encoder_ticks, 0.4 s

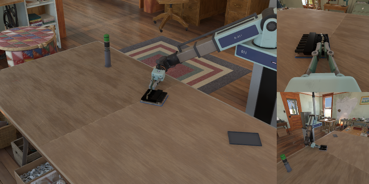R joints 56 61 100 100 82 -78 60, 571 -374 46, 87 45 -22, 47 -88 5, 8. Torso joints 685. Base. Camera 1782 924 1040, -56 -66 -50, -76 65 -1
2682,2744,100,100,2981,1160,2728,8,685,0,0,2048

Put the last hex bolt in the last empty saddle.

2682,2741,101,101,2982,1157,2726,6,685,0,0,2048
